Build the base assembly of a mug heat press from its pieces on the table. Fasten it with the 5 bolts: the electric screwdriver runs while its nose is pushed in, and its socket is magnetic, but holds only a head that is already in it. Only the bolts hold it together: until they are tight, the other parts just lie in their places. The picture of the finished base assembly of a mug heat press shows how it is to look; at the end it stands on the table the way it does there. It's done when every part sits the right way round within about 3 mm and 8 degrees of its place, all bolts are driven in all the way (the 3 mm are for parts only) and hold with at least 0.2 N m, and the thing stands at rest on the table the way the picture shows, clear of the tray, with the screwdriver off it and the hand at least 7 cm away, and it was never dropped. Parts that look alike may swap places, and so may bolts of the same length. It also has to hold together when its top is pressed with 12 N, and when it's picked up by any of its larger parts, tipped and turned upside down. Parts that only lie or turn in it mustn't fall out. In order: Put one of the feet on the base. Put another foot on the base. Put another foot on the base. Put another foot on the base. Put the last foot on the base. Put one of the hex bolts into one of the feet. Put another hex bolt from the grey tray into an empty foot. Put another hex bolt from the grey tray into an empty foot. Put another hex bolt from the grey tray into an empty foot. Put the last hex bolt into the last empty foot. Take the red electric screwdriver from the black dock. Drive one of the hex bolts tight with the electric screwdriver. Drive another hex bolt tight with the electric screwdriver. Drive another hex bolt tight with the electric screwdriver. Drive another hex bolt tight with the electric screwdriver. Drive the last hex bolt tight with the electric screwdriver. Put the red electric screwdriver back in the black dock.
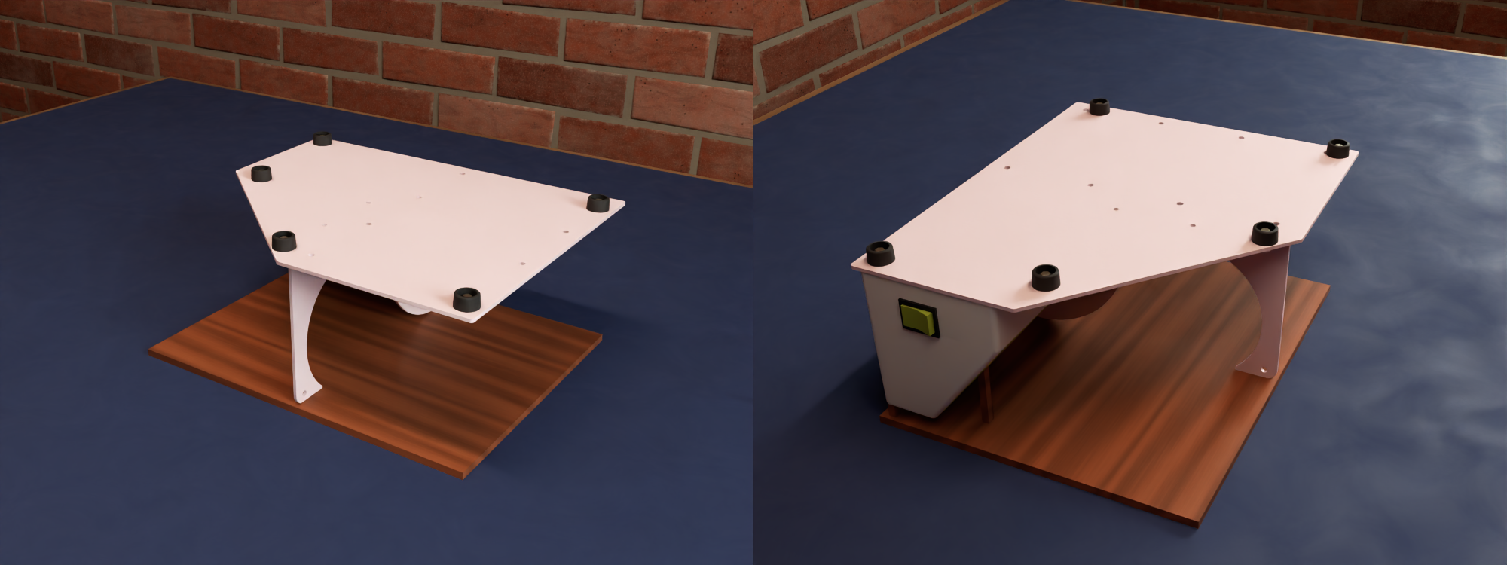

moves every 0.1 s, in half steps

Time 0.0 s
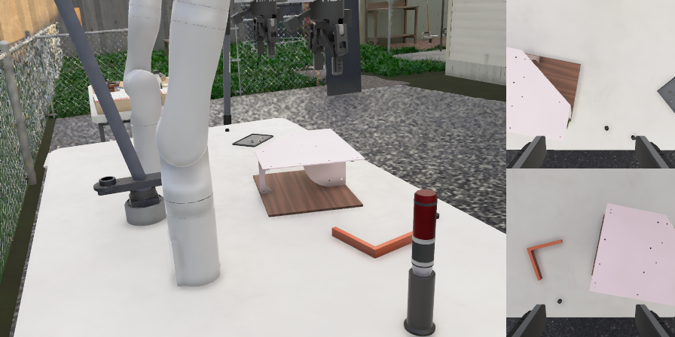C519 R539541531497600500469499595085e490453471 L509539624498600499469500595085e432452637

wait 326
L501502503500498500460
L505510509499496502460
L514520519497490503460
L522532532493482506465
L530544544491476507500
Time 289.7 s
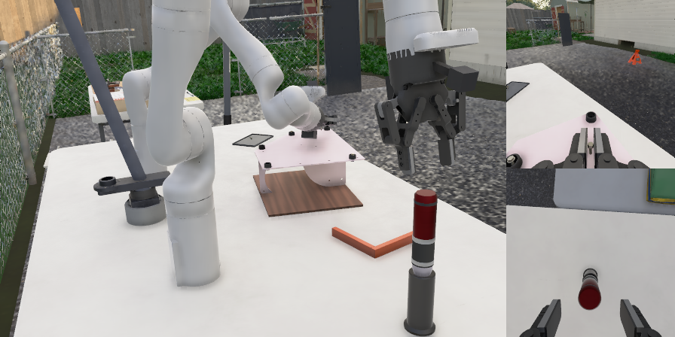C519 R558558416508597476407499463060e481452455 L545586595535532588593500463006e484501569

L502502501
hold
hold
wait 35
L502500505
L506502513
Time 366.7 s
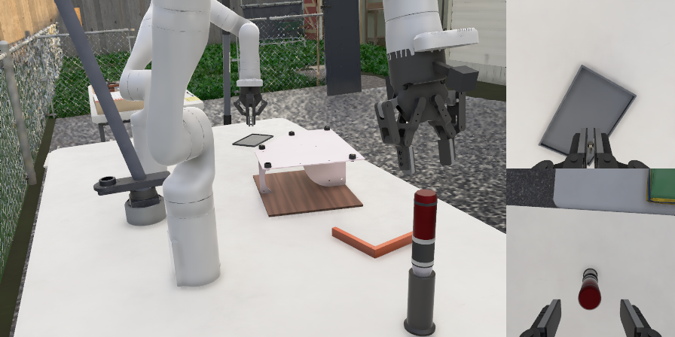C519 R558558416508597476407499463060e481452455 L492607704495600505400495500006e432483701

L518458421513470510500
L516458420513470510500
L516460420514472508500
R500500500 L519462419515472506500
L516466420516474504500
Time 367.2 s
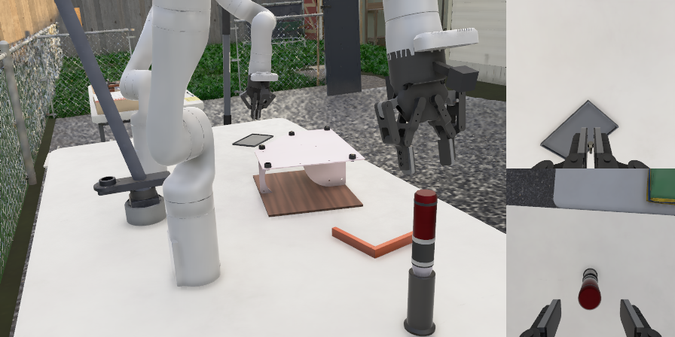C519 R558558416508597476407499463060e481452455 L497596682485598516405490472006e448471680

L512470425517476500500e536470420
L509476428519476497500e531468411
L508478430517478494500e526470407
L507482434517480494500
L509482435518480492500
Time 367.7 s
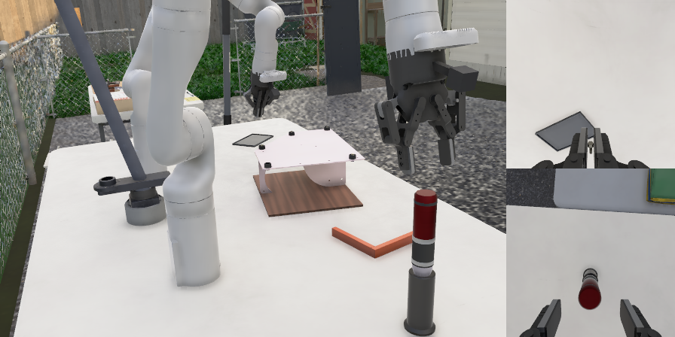C519 R558558416508597476407499463060e481452455 L499590665485595528412499453006e456463657

L507482434520480493500
L509480433520480493500
L509482433519480490500
L509482433518482488500
L506484431517482483500e514496432
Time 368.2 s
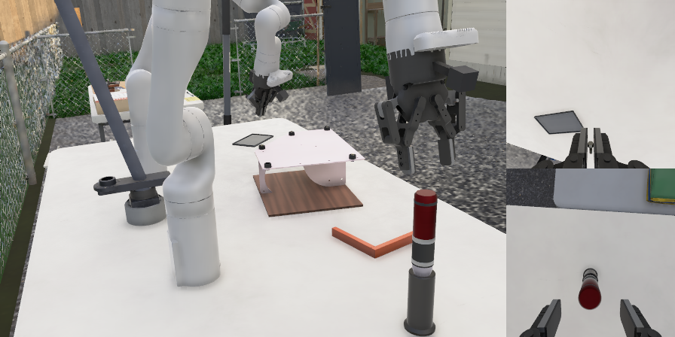C519 R558558416508597476407499463060e481452455 L501585646486590541423516439006e462463642

L506486425519482480500e503492415
L503486422518482477500e497492404
L502482419517482474500e487492402
L503480422516484472500
L504482424516486472500
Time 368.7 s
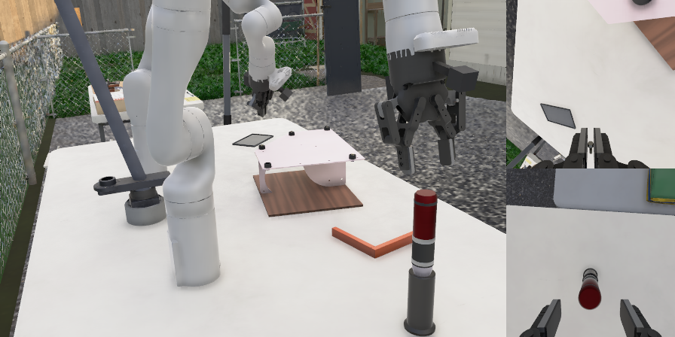C519 R558558416508597476407499463060e481452455 L502581624500584555443545431006e460461619

L503486428517486474500
L503488428514484475500
L501488427513484473500
L502490425512486470500
L501492423508488469500
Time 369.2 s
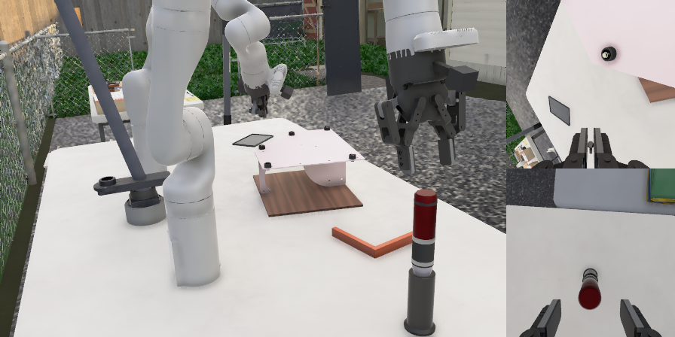C519 R558558416508597476407499463060e481452455 L503578606511576564465563431006e462464602

L496496428504490467500
L494496429501492464500
L493496431501492464500
L492492428500494463500
L492494428500494463500
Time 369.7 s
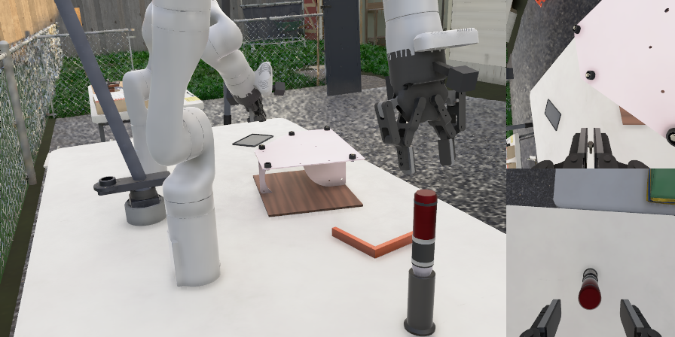C519 R558558416508597476407499463060e481452455 L501576584531568567496571430006e457467586

L491492430500494463500
L491494432499492465500
L491496430497494464500
L491500430495494464500
L489500431492496465500
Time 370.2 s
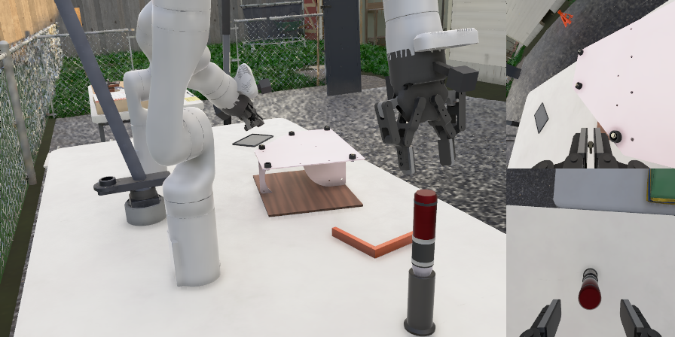C519 R558558416508597476407499463060e481452455 L499575565547557567524565428006e450474570

L487502435489498468500
L485504436485500468500
L484506438483502467500
L482506437480502468500
L481508439480502468500
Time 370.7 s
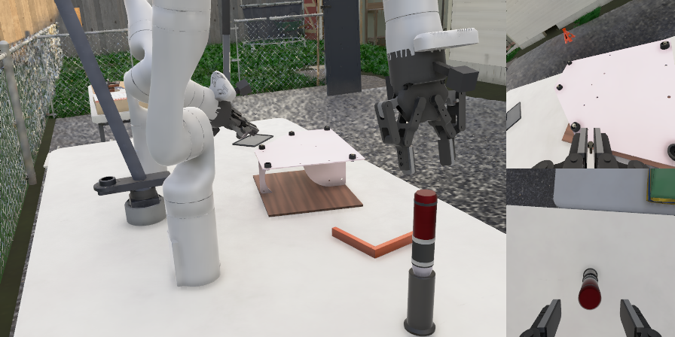C519 R558558416508597476407499463060e481452455 L495576548563550559541543419006e440479559

L485508440480502468500
L484510442482502469500
L482506441480502468500
L482506441480502468500
L481508445482502469500
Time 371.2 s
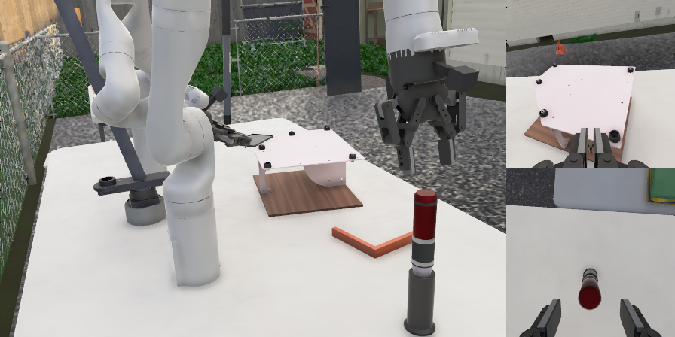C519 R558558416508597476407499463060e481452455 L491578532577540550548515414006e429486548

L484516453485502473500e478544459
L487522463489502478500e499544465
L496528477493500486500e513540473
L501530487495500491500
L504524495
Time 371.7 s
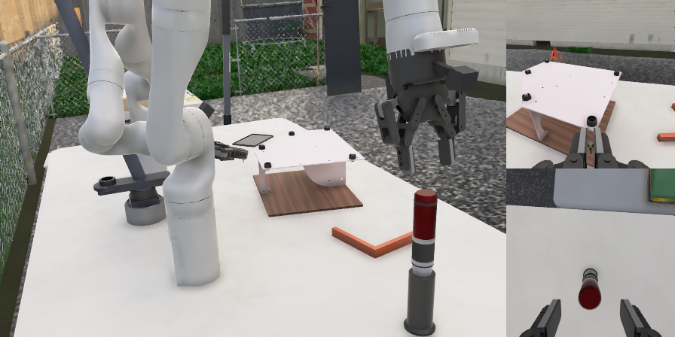C519 R558558416508597476407499463060e481452455 L489584525583532547549500413006e427496540

L501518498500502500500
hold
hold
hold
hold
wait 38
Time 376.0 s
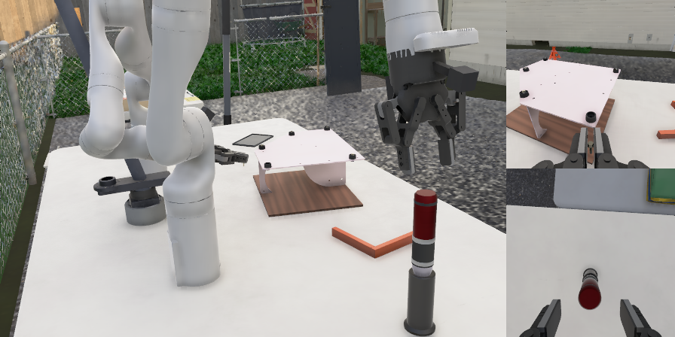C519 R558558416508597476407499463060e481452455 L489586525583532546548500413006e427497539

L507502505
L514502508
L528500516
L538502519
L544502524501500498500
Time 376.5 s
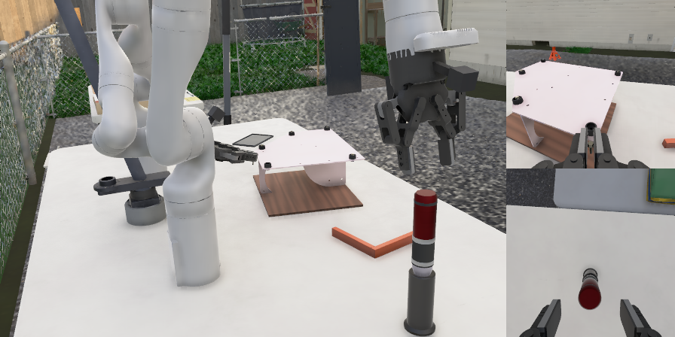C519 R558558416508597476407499463060e481452455 L496586528583532546549500413006e430497540

L542500523
L535502520
L528504516
L514506508
L507508505
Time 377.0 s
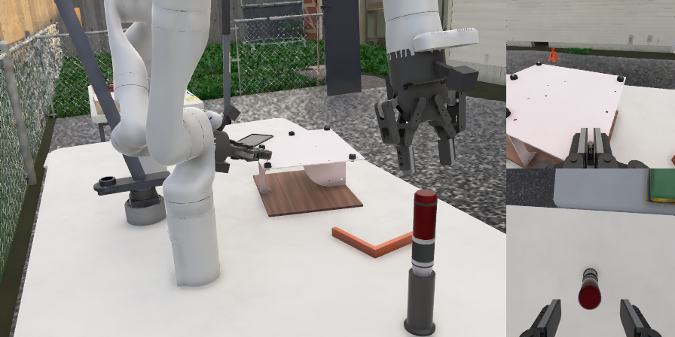C519 R558558416508597476407499463060e481452455 L503587532583531546548500413006e434496542

L501508503
L498506499
hold
L498502499
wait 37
L502500501498500499500
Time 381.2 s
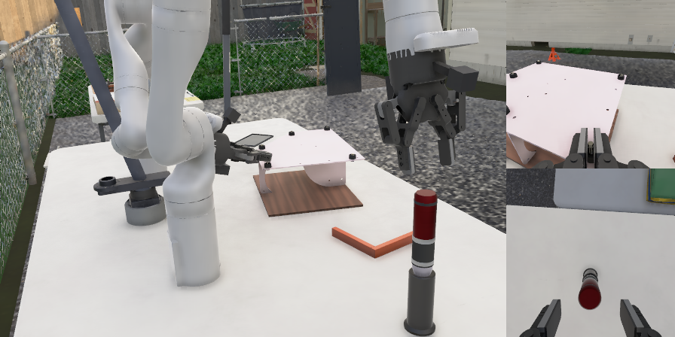C519 R558558416508597476407499463060e481452455 L503588532583531546548500412006e434496541

L502500501496500499500
hold
hold
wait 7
L500502500
L500504500
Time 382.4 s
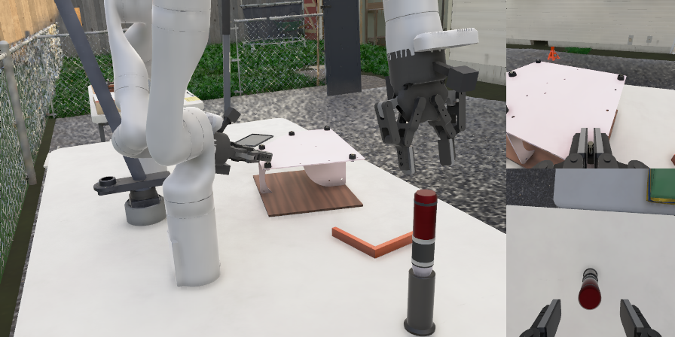C519 R558558416508597476407499463060e481452455 L503588532583531545548498412006e434496541

L500506500
hold
hold
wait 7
L500500500500500500508
hold
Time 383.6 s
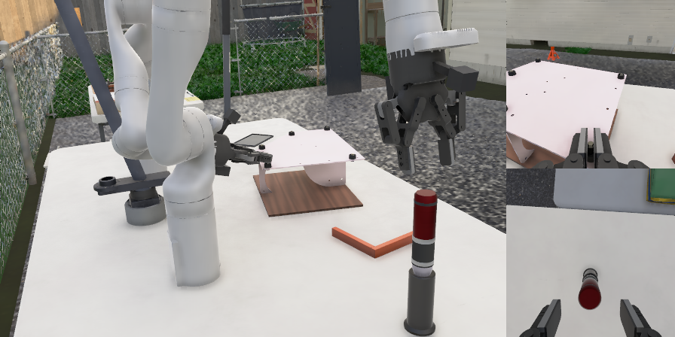C519 R558558416508597476407499463060e481452455 L503589532583531545548498412008e434497541

hold
hold
hold
L497498497
L490494494
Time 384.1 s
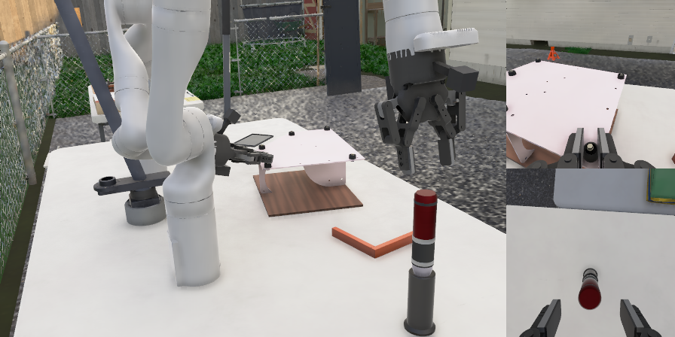C519 R558558416508597476407499463060e481452455 L503589532583531546548498413014e434497541

L478488489
L472482484e490494503
L471478482
L472478484
L477484489
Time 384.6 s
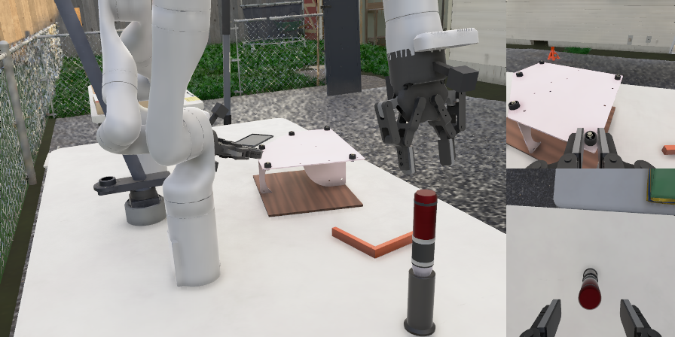C519 R558558416508597476407499463060e481452455 L496584529583531545548498412014e431495541

L486490492
L495494496
hold
L500500500
hold
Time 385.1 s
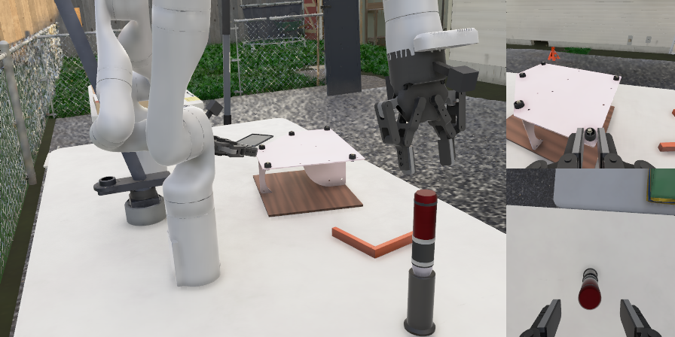C519 R558558416508597476407499463060e481452455 L494583527583531545548498412014e429494542

hold
hold
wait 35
R500506500
R500512500
R499524502
